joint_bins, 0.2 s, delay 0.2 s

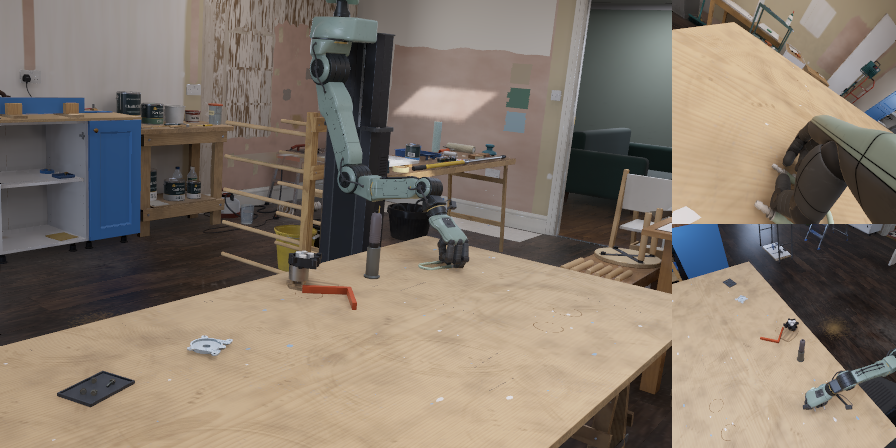R joints -81 19 82 -7 -64 13, 188 628 3, 0 1 -100, 36 93 0, 5, tips 22 39 129, 24 74 131, 8 52 89, -14 49 80. Torso joints 624. Base. Camera 2166 1680 615, -77 -59 -22, -62 78 7

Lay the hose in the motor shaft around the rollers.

128 128 128 128 129 128 11 128 128 128 128 128 128 128 128 128 128 128 128 128 128 128 128
